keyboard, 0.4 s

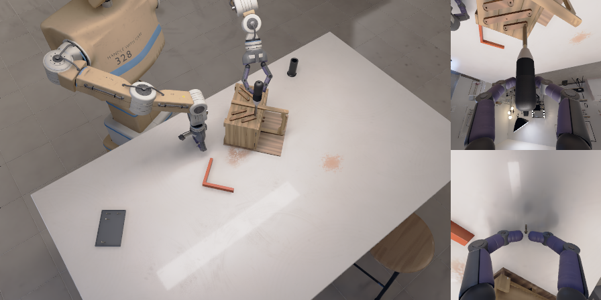R -113 1365 919, -3 100 6, -50 -7 87, 7, tips 0 -12 130, 0 11 130. L 127 1044 955, 13 76 -64, 98 2 22, 28, tips 0 22 145, 0 -23 146. Base. Camera 2135, 0 84 55, 100 0 0

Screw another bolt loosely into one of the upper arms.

L> r3 x15
